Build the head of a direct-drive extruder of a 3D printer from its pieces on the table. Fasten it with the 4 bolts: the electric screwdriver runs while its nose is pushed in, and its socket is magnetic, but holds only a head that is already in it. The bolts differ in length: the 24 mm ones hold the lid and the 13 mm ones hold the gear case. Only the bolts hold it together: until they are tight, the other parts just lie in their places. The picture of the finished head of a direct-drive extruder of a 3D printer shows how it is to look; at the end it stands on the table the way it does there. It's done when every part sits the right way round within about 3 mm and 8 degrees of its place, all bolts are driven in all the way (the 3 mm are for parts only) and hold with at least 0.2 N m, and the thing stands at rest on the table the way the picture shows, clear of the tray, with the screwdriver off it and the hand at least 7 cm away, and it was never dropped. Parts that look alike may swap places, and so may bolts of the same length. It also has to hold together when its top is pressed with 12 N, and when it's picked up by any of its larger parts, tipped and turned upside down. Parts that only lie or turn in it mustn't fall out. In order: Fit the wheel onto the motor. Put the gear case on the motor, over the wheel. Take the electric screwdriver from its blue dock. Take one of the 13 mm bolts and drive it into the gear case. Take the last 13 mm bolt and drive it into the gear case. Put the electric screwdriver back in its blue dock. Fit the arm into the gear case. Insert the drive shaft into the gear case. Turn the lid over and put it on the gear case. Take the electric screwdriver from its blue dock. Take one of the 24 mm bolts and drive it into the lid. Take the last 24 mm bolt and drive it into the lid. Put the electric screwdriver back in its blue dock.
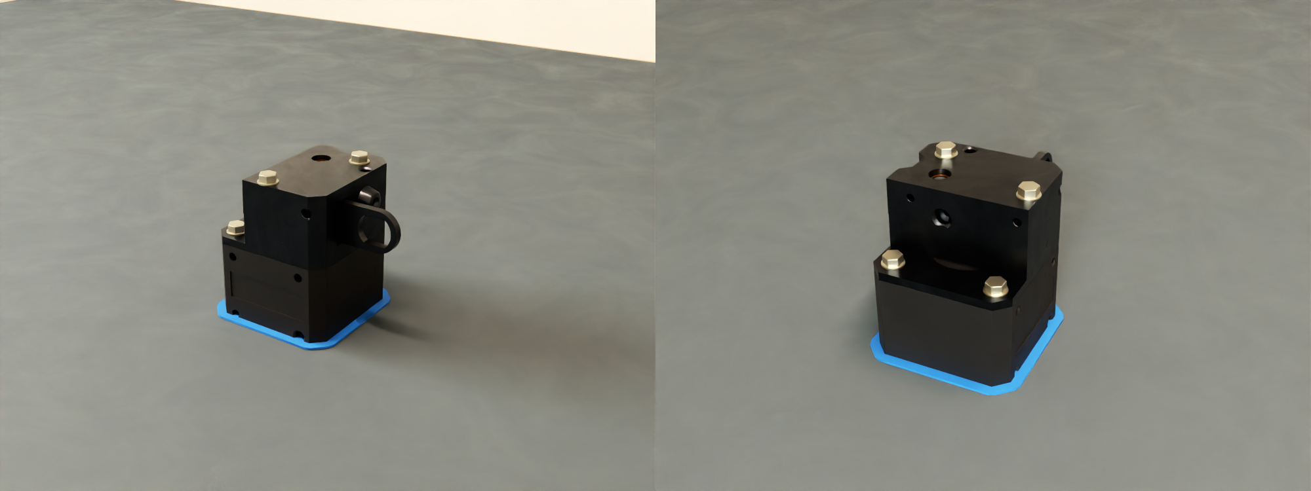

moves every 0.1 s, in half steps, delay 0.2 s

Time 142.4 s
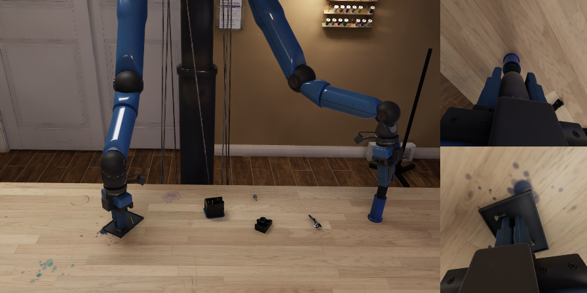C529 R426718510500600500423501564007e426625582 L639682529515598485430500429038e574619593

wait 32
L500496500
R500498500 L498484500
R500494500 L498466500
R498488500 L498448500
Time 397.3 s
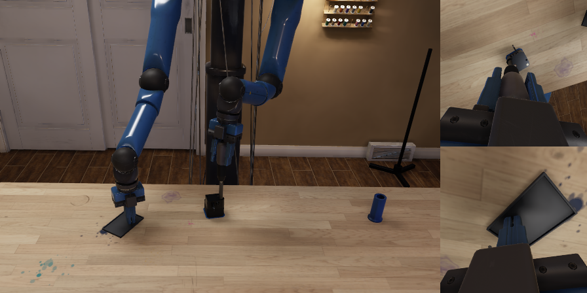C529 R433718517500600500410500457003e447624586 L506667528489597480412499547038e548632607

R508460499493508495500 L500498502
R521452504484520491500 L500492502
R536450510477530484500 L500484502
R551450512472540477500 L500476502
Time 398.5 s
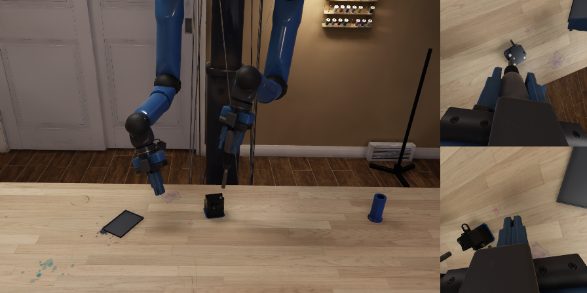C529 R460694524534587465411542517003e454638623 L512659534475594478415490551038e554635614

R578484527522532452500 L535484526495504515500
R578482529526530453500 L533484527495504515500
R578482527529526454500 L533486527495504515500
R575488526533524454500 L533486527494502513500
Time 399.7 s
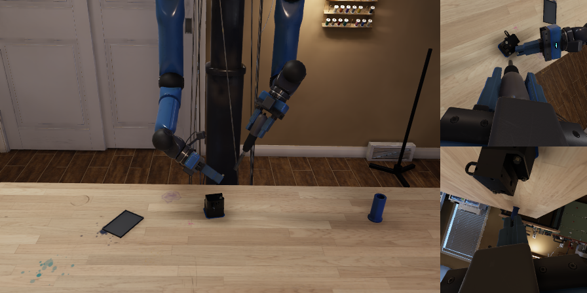C529 R508692541584551480498538592003e457639629 L532652549448580470423472558038e564639638

R513504506513504492500 L496504499
R505500503
L500498502
hold
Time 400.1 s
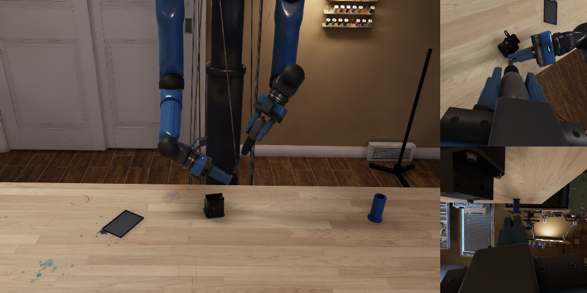C529 R514694543588545485507519598003e457639626 L531654548448580469423472558038e565639640

hold
hold
hold
hold
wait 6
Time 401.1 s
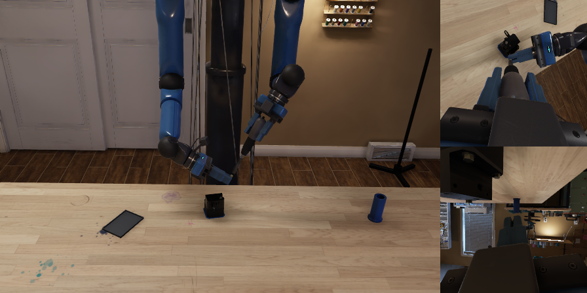C529 R514694543588545485507519598003e457639626 L531654549448579469423472558038e565639640

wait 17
L500498500
L498498498
L498500498
L496502499
L496504499
L498504498
L498504500
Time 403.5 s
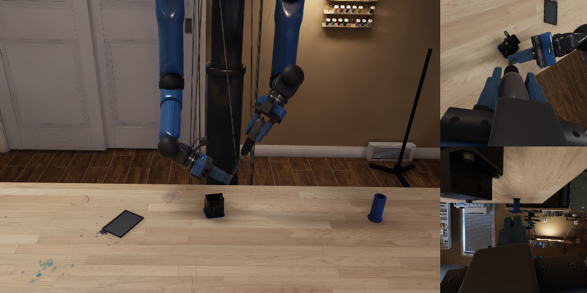C529 R514694543588545485507519598003e457639626 L530655548448579469423472558038e564639639

R500498500 L498504500
L498504500
L498504500
L496506501
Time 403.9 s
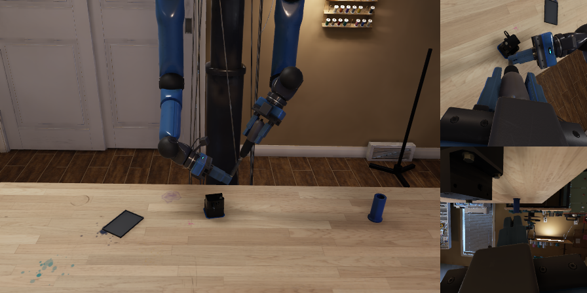C529 R514694543588545485507519598003e457639626 L529656548448579469423472558038e565639640

L496508501
L496508501
L496508501
hold
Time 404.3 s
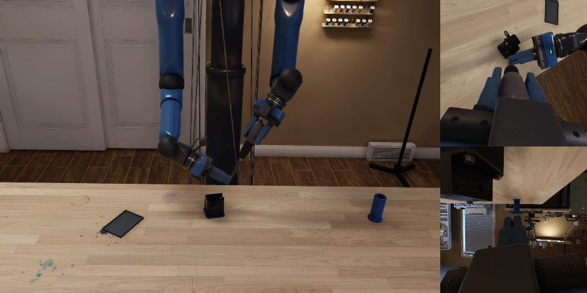C529 R514694543588545485507519598003e457639626 L529657548448580469423472558038e565639640

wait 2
L496504501
hold
L496502499
hold
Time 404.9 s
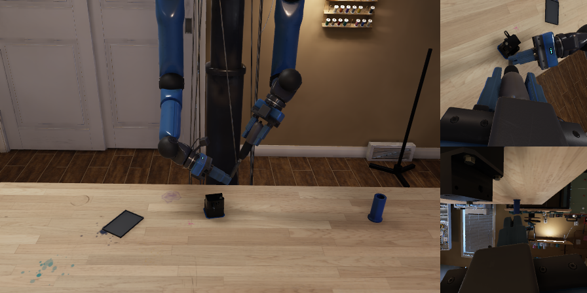C529 R514694543588545485507519598003e457639626 L529658548448580469423472558038e565639640

L498504498
L500504500
L500504502
hold
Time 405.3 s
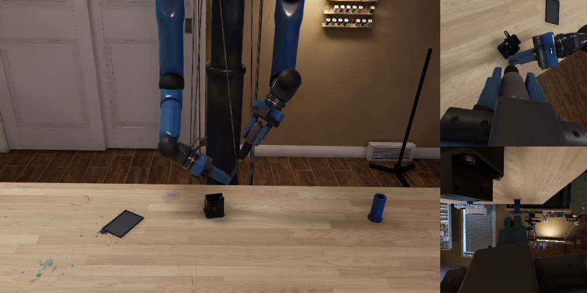C529 R514694543588545485507519598003e457639626 L528658547448580469423472558038e565639640

L498504502
hold
L496504501
hold
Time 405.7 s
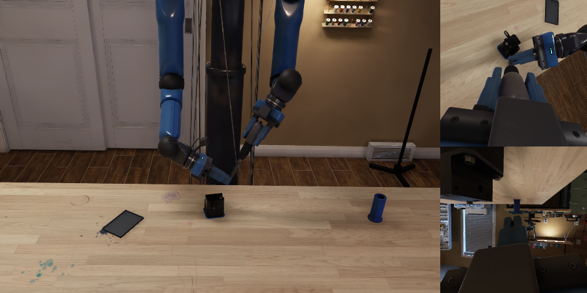C529 R514694543588545485507519598003e457639626 L529658548448579469423472558038e565639640

hold
L498502500
L500500500
L500498500
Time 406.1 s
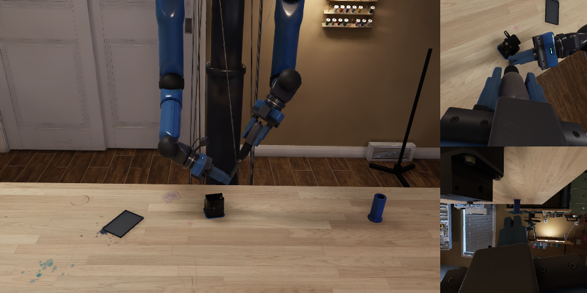C529 R514694543588545485507519598002e457639626 L528658548448580469423472558038e565639640

L500498502
L500498502
hold
hold
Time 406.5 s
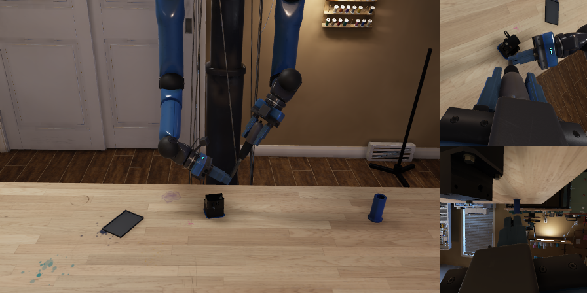C529 R514694543588545485507519598002e457639626 L529658548448579469423472558038e565639640

L500500500
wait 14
R500500502500500500515
R500500502500500500512
hold
R500498500
hold
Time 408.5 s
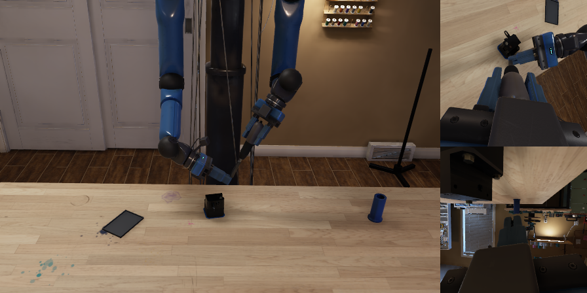C529 R514694543588545485507519598002e457639626 L529658548448579469423472558038e565639640

hold
hold
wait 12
R492496501 L502494502
R478488504 L505486503
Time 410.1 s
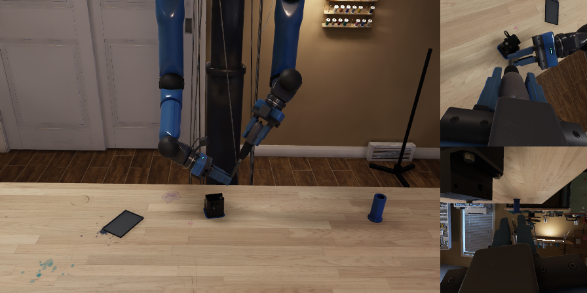C529 R514694543588545485507519598014e457639626 L529658548448579469423472558038e565639640

R463482508495496505500 L507478505
R452478514484490515500 L511472504
R448478515472482523500 L502476500500500498500
R450480517463478533500 L484484491503502493500
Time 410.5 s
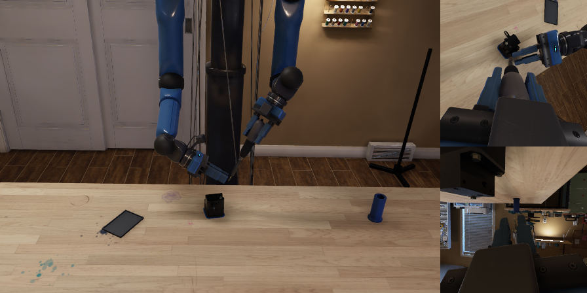C529 R509692544588546485506520598014e457639628 L530655548448580469423472558038e565639640

R452484514462474539500 L465494484504504489500
R450486515462472541500 L453504478504504487500
R447484513464472541500 L447510475505504485500
R446482515469470542500 L443508477505504485500
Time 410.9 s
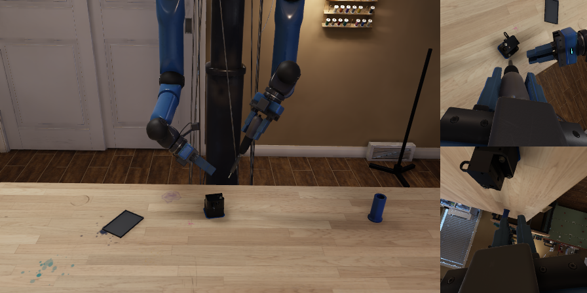C529 R498687547577561485483543589014e457639635 L527652546451583472423475558038e564639634

R446482517471470544500 L443506477504502485500
R444482518473470545500 L445504477504500485500
R442480518476468547500 L447504477505498485500
R441480520480466548500 L451506474505496483500
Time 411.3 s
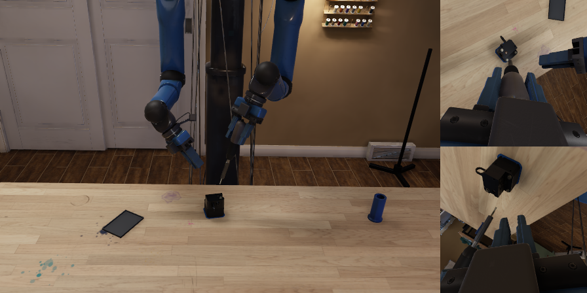C529 R486684550559579482450553568014e457639641 L514655540461589476421482559038e559638623

R439478521484466549500 L453508474505496483500
R436478519488468551500 L453506478505496483500
R436476519492468550500 L458504481504496485500
R439476521496470547500 L467502483502498487500
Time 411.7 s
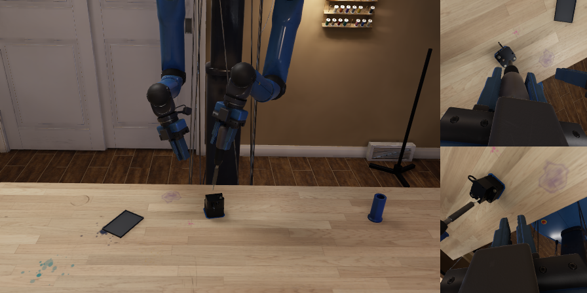C529 R473679555532592479419538544014e457639646 L503657535474594479418490557038e551634612

R448478519499476541500 L478502488502498489500
R464482514501482530500 L484500493503498493500
R479490508501490518500 L491500495
L498498498500500498500
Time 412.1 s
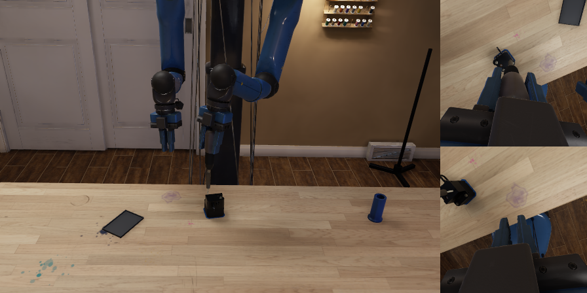C529 R459674559504598478403509523014e457638648 L495658531485597482416497555038e543630605

hold
hold
hold
hold
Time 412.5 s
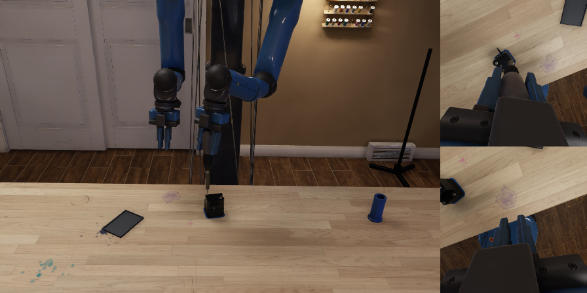C529 R457673560497598479402501519014e456638649 L494659530487597482416498554038e542629603

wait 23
L500502502
L500504502
L498504502
L498502500
L500502500
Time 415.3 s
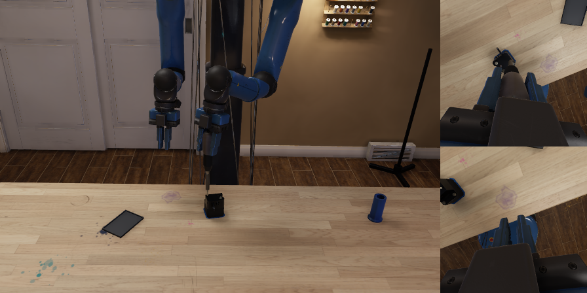C529 R457673560497598479402501519014e456638649 L494660530487597482416498554038e542629604

L500500500
L500500500
hold
L500498500
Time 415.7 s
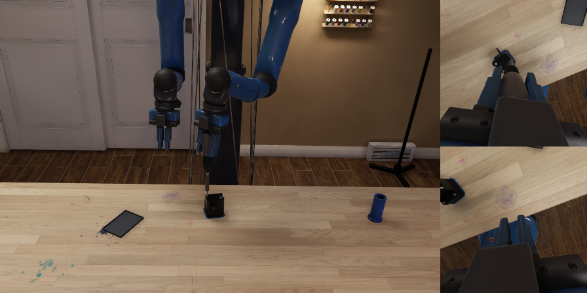C529 R457673560497598479402501519014e456638649 L494660530487598482416498554038e542629604

L500498500
L500500500
hold
L500500500
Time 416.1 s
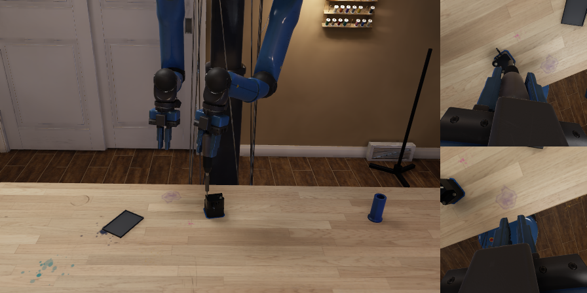C529 R457673560497598479402501519014e456638649 L494661530487598482416498554038e542629604

hold
L500500500
L498500502
L500502502
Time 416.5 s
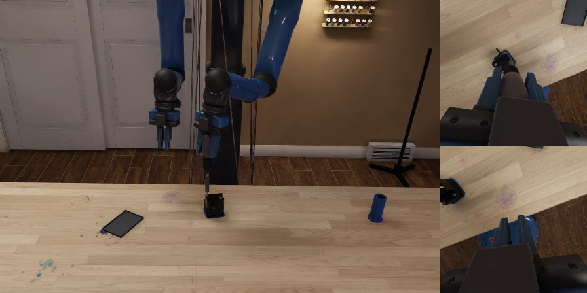C529 R457673560497598479402501519014e456638649 L494661530487598482416498554038e542629604

L500502502
L500504500
L500504500
L500504502
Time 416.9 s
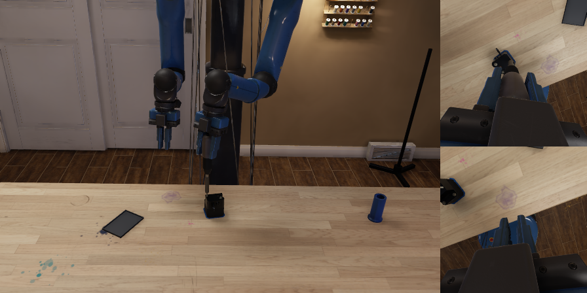C529 R457673560497598479402501519014e456638649 L494662530487598482416498554038e542629604

L500502502
L500500500
hold
hold
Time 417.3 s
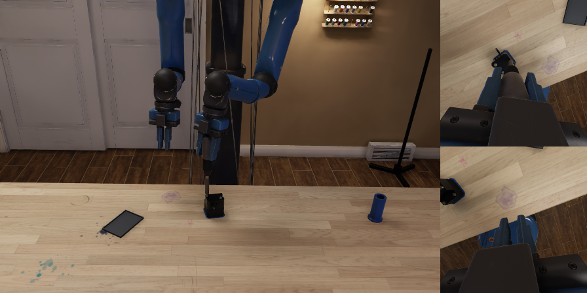C529 R457673560497598479402501519014e456638649 L494664530487598482416498554038e543630605

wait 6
L500502502
L500508502
L500510500
L500510500
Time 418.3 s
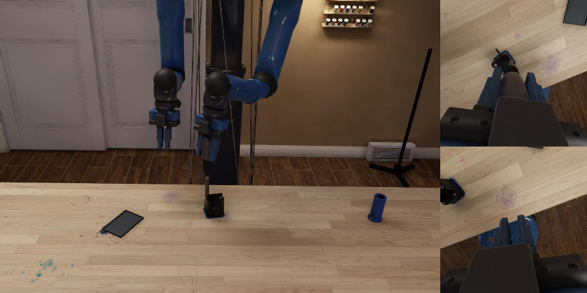C529 R457673560497598479402501519014e456638649 L494664530487598482416498554038e543630605

L500512502
hold
L500510500
hold
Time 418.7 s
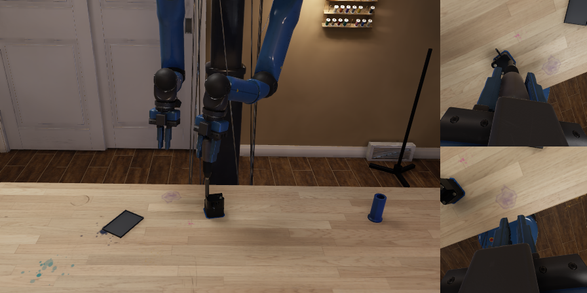C529 R457673560497598479402501519014e456638649 L494665530487597482416499554038e543630605

hold
hold
L500510500
hold
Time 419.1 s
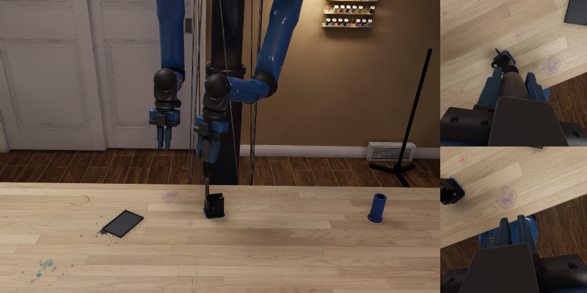C529 R457673560497598479402501519014e456638649 L494666530487598482416499554038e543630605

hold
L500510500
hold
hold
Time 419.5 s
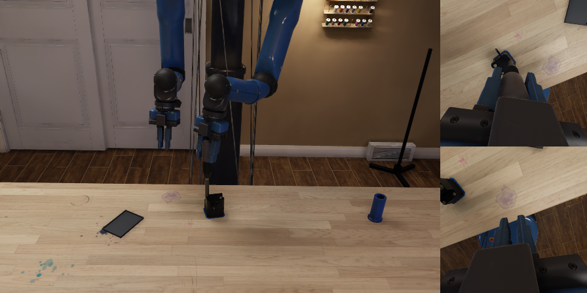C529 R457673560497598479402501519014e456638649 L494666530487598482416499554038e543630605

L500510500
hold
hold
hold
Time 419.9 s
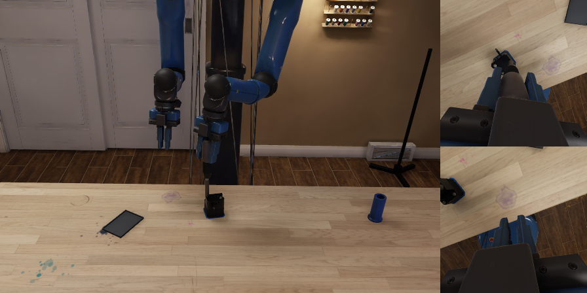C529 R457673560497598479402501519014e456638649 L494666530487598482416499554038e543630605

L500510500
hold
L500510502
hold
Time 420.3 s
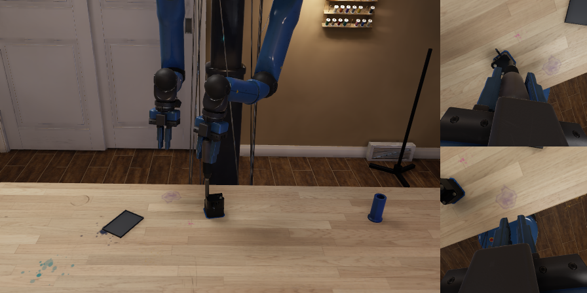C529 R457673560497598479402501519014e456638649 L494666530487598482416499554038e543630605

L500512500
hold
hold
hold
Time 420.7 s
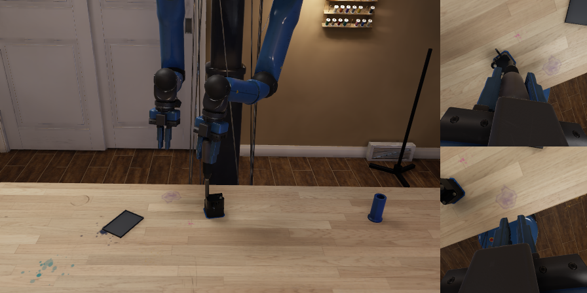C529 R457673560497598479402501519014e456638649 L494667530487598482416499554038e543630605

hold
hold
L500512500
hold
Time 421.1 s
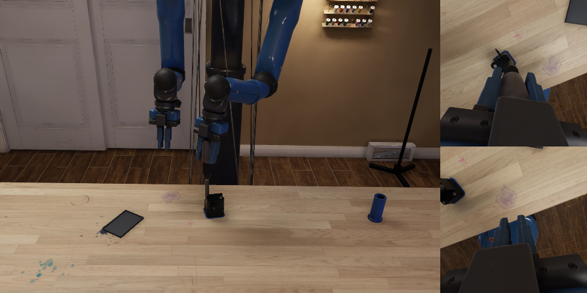C529 R457673560497598479402501519014e456638649 L494667530487598482416499554038e543630605

hold
R500500498 L500510500
hold
hold
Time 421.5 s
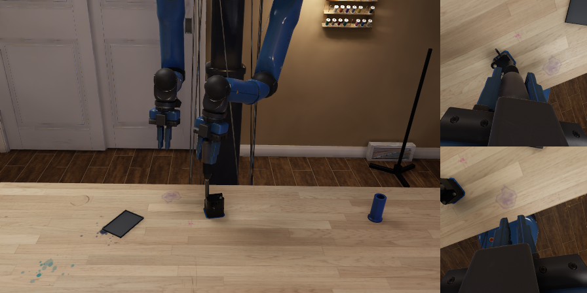C529 R457673560497598479402501519014e456638649 L494667530487598482416499554038e543630605

L500510502
hold
L500512500
hold
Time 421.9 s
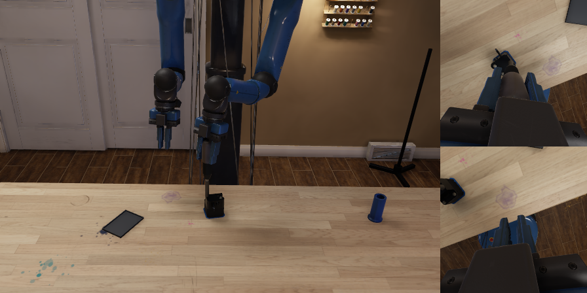C529 R457673560497598479402501519014e456638649 L494667530487598482416499554038e543630605

L500510500
hold
hold
hold
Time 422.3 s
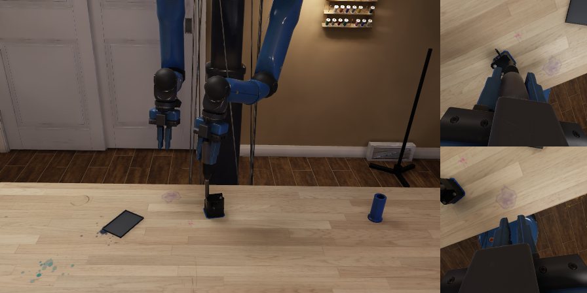C529 R457673560497598479402501519014e456638649 L494667530487598482416499554038e543630605

L500510502
L500512500
hold
L500510500
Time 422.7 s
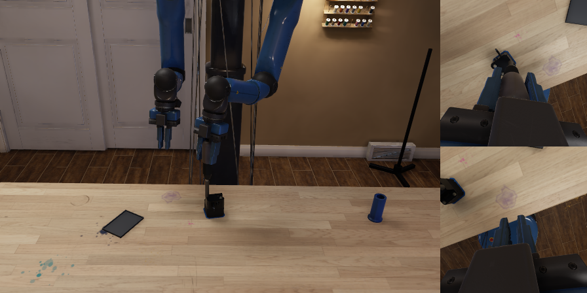C529 R457673560497598479402501519014e456638649 L494667530487597482416499554038e543630605

hold
hold
L500512500
hold
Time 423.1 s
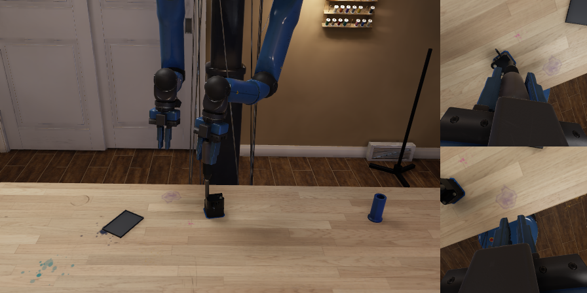C529 R457673560497598479402501519014e456638649 L494667530487598482416499554038e543630605

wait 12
L500510500
L500502502
L502490502
L512478500498498502500
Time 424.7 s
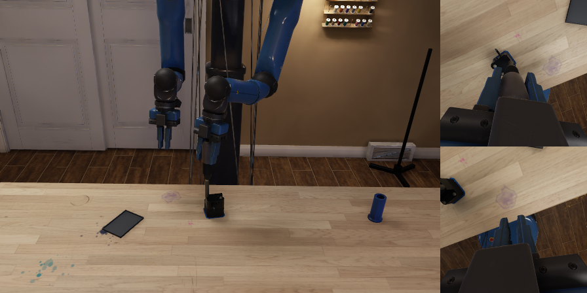C529 R457673560497598479402501519014e456638649 L494667530487598482416499554038e543630605

L528464499498494502500
L559466500496488501500
L587482501494482503500
L602492501492478503500
